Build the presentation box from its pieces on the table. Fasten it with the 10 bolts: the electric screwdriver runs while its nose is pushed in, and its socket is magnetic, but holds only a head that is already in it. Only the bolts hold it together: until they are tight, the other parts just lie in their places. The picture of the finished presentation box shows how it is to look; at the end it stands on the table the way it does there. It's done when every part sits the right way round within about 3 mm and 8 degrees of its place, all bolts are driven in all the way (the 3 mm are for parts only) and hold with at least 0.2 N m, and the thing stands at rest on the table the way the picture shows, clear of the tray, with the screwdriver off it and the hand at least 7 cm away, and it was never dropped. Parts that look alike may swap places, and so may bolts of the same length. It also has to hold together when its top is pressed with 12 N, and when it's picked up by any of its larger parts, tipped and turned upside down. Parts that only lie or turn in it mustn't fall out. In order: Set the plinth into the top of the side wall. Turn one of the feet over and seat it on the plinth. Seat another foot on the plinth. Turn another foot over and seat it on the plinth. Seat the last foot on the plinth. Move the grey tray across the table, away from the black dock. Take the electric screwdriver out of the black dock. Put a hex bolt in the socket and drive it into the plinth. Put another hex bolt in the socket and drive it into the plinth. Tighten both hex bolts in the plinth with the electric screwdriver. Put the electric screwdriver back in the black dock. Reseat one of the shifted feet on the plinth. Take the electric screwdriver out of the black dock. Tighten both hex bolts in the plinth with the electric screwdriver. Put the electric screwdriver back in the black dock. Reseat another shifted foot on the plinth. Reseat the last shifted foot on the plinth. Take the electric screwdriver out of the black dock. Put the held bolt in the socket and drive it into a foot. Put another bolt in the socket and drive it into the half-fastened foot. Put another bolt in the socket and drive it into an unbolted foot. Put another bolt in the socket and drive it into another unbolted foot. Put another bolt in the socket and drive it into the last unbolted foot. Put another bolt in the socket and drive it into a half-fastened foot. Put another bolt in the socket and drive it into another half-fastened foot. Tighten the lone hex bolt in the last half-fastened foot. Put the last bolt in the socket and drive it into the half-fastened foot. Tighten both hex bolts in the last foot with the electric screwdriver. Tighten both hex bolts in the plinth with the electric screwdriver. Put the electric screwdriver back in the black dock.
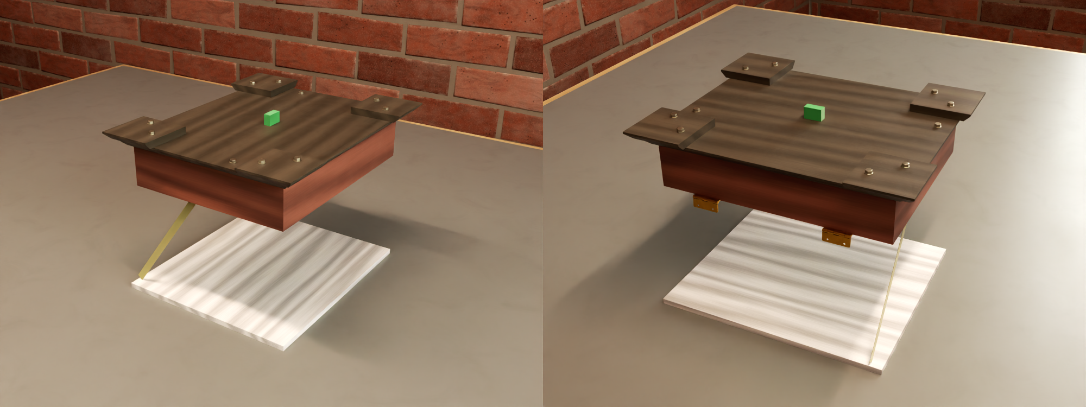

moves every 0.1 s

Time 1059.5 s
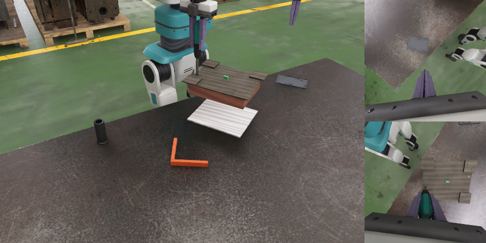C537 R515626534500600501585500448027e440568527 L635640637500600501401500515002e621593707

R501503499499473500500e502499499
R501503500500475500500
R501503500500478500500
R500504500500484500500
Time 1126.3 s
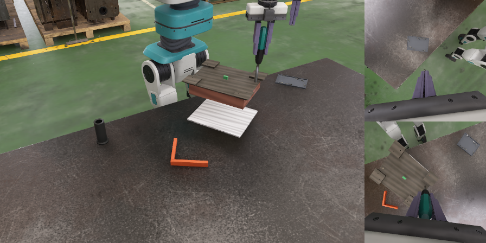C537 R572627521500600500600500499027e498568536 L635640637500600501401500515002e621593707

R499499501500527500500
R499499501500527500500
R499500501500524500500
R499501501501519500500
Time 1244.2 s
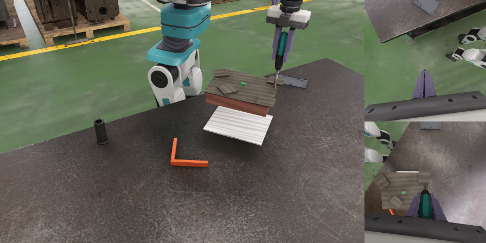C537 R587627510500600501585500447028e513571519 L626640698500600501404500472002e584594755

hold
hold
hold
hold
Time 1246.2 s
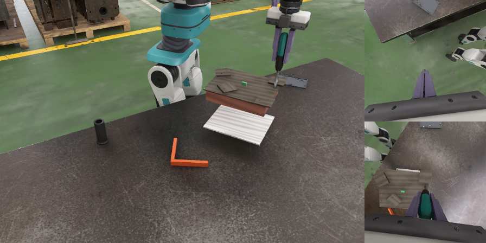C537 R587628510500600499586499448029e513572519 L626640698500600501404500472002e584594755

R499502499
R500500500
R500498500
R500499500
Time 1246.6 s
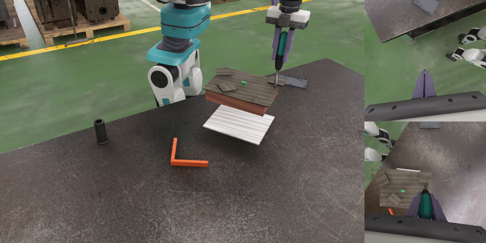C537 R587628509500600499585499447028e513571519 L626640698500600501404500472002e584594755

hold
R500499501
hold
hold
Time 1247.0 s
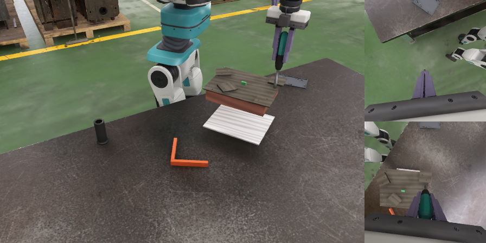C537 R587628509500600499585500447028e513571519 L626640698500600501404500472002e584594755

hold
hold
hold
hold
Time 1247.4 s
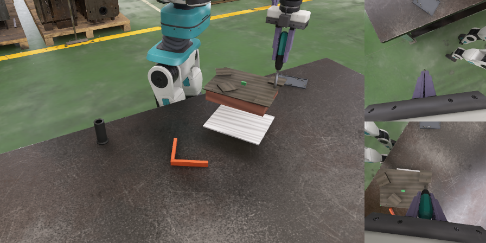C537 R587628509500600499585500447028e513571519 L626640698500600501404500472002e584594755

hold
hold
hold
hold
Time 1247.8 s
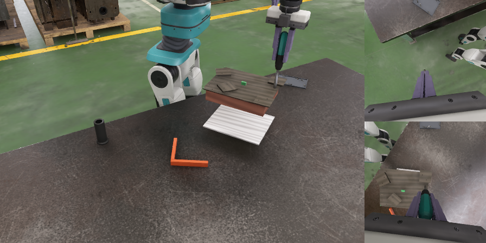C537 R587628509500600499585500447028e513571519 L626640698500600501404500472002e584594755

hold
hold
hold
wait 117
R499500500
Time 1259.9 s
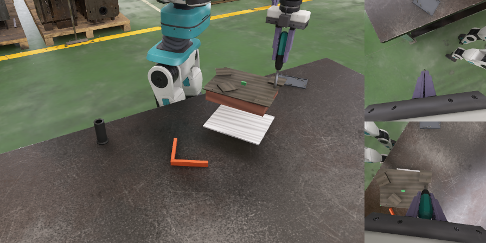C537 R587628509500600499585500447028e513571519 L626640698500600501404500472002e584594755

hold
hold
hold
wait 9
R500501500
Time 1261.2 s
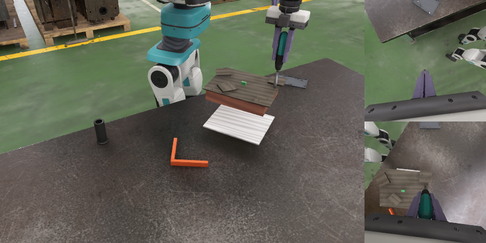C537 R587628509500600499585499447028e512571519 L626640698500600501404500472002e584594755

hold
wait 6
R500500501
hold
hold
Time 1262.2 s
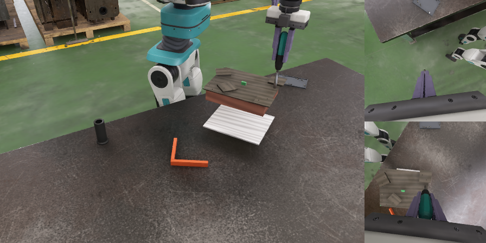C537 R587628509500600499585499447028e513571519 L626640698500600501404500472002e584594755

hold
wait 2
R500500500501503500500
R500500501501520500500
R499500501501539500500
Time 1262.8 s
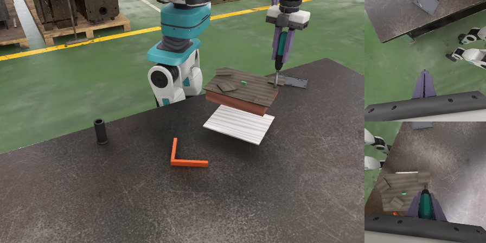C537 R587628509500600500571500430028e513571519 L626640698500600501404500472002e584594755

R499500502501548500500
R499499502501549500500
R499499502500549500500e498495500
R499499503500549500500
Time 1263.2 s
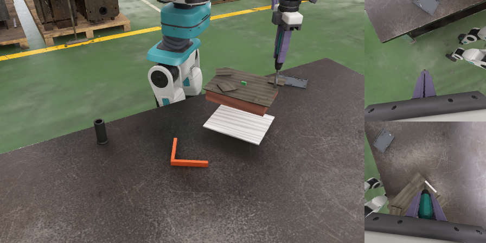C537 R586628510500600500504500400028e512570519 L626640698500600501404500472002e584593755

R499499502500549500500
R499499502501548500500
R500500502501548500500
R501500502500549501500
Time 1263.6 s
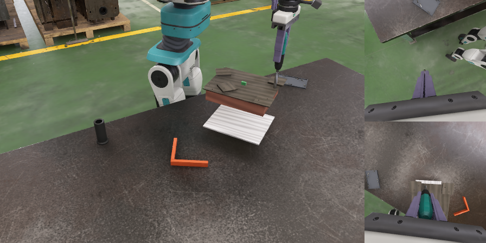C537 R586628511501600500436500423028e512570519 L626640698500600501404500472002e584593756

R501500502500549501500
R501500502501549501500e502495502
R501500501501549500500
R501499501501549501500
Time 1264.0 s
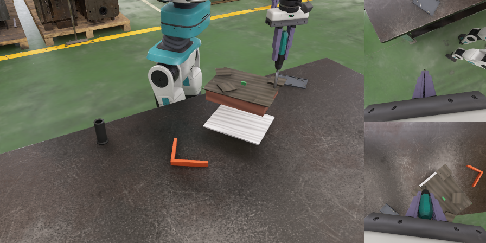C537 R587628512501600500401501488028e512568519 L626640698500600501404500472002e584593756

R501499501501549501500
R501499501500549501500
R501499501500549501500
R501499500501549501500
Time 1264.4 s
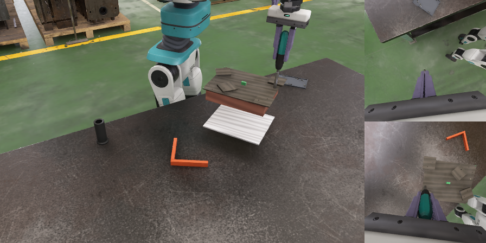C537 R588628512501600499419501559028e513568520 L626640698500600501404500472002e584593756

R501500500501549501500e502496503
R500500500501545501500
R500500501501528501500
hold
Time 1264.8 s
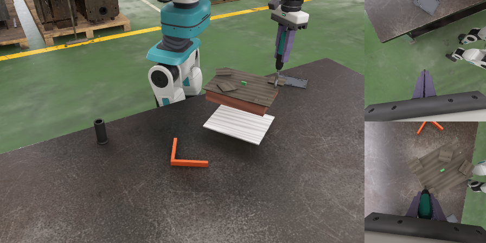C537 R588628511500600499460501592028e514567520 L626640698500600501404500472002e584593756

hold
R499500502501500500500
hold
hold
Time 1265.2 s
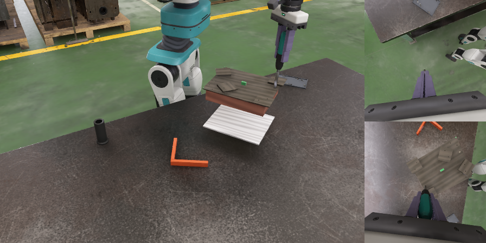C537 R588628512501600499461501592028e513566520 L626640698500600501404500472002e584593756

hold
hold
hold
hold
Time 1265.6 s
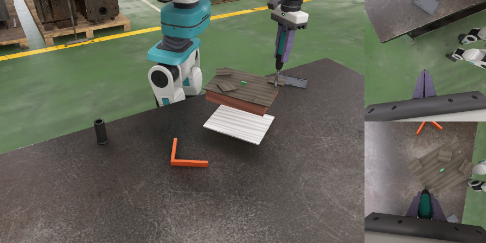C537 R588628512501600499461501592028e513566520 L626640698500600501404500472002e584593756

hold
hold
hold
hold
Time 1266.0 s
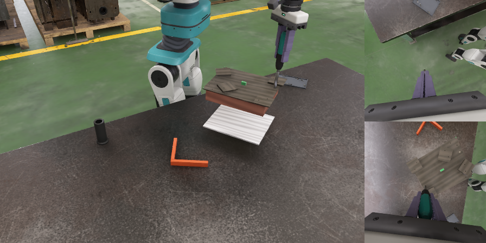C537 R588628512501600499461501592028e513566520 L626640698500600501404500472002e584593756

hold
hold
hold
hold
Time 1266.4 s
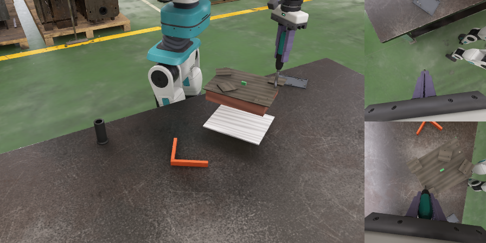C537 R588628512501600499461501592028e513566520 L626640698500600501404500472002e584593756

hold
hold
hold
hold
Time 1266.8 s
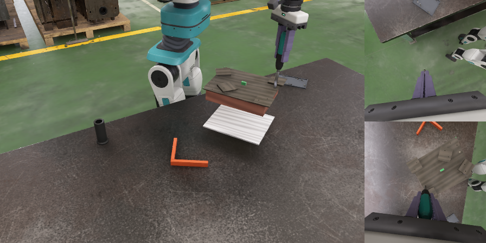C537 R588628512501600499461501592028e513566520 L626640698500600501404500472002e584593756

hold
hold
hold
hold
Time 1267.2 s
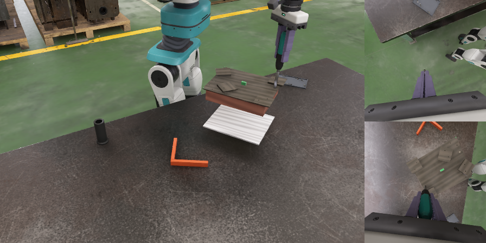C537 R588628512501600499461501592028e513566520 L626640698500600501404500472002e584593756

hold
hold
hold
hold
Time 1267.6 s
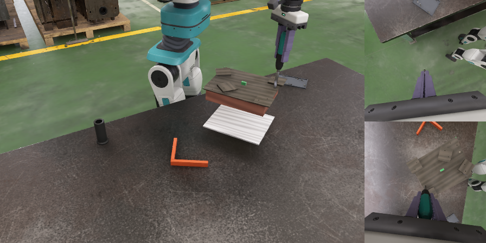C537 R588628512501600499461501592028e513566520 L626640698500600501404500472002e584593756

hold
hold
hold
hold
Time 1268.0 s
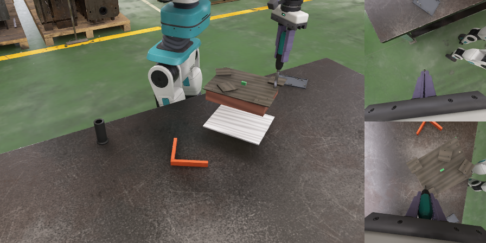C537 R588628512501600499461501592028e513566520 L626640698500600501404500472002e584593756

hold
hold
hold
hold
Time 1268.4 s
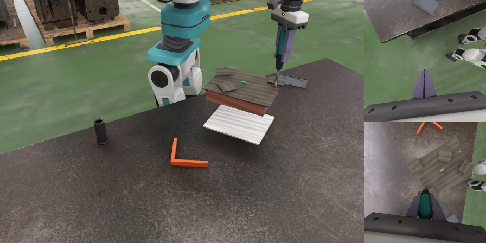C537 R588628512501600499461501592028e513566520 L626640698500600501404500472002e584593756

hold
hold
hold
hold
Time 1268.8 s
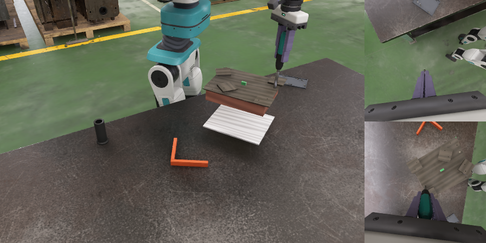C537 R588628512501600499461501592028e513566520 L626640698500600501404500472002e584593756

hold
hold
hold
hold
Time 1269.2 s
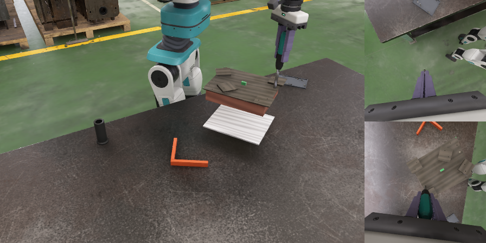C537 R588628512501600499461501592028e513566520 L626640698500600501404500472002e584593756

hold
hold
hold
hold
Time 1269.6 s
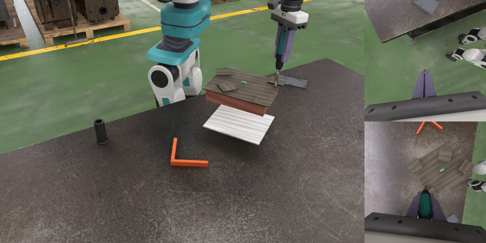C537 R588628512501600499461501592028e513566520 L626640698500600501404500472002e584593756

hold
hold
R500500501
R500501500
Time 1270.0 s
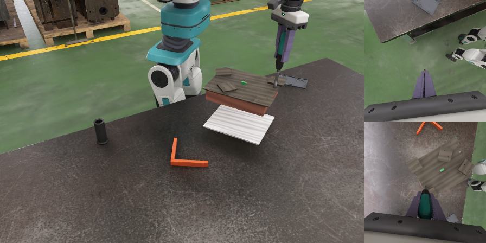C537 R588628512500600499461501592028e514566520 L626640698500600501404500472002e584593756

hold
R500502500
R500503500
hold
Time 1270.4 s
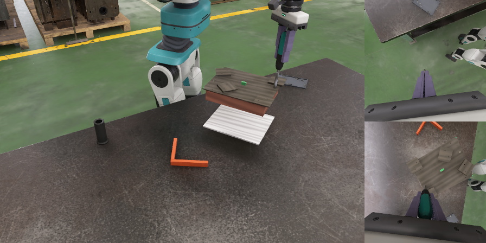C537 R588628511500600500461501592028e514567520 L626640698500600501404500472002e584593756

hold
hold
hold
hold
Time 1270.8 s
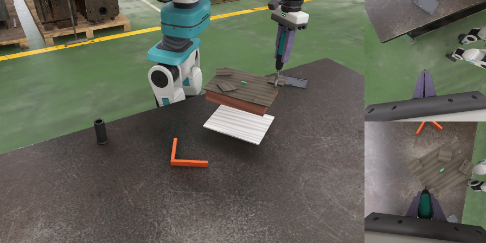C537 R588628511500600500461501592028e514567520 L626640698500600501404500472002e584593756

hold
hold
hold
hold
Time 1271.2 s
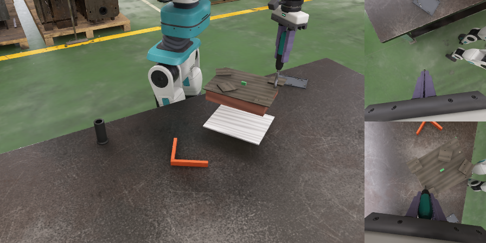C537 R588628511500600500461501592028e514567520 L626640698500600501404500472002e584593756

hold
hold
hold
hold
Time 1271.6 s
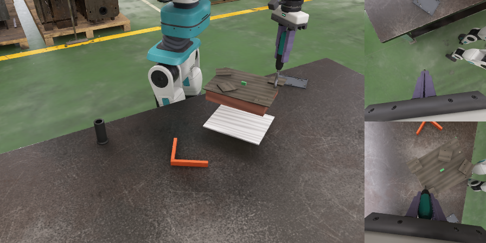C537 R588628511500600500461501592028e514567520 L626640698500600501404500472002e584593756

hold
hold
hold
R500503500501496501500
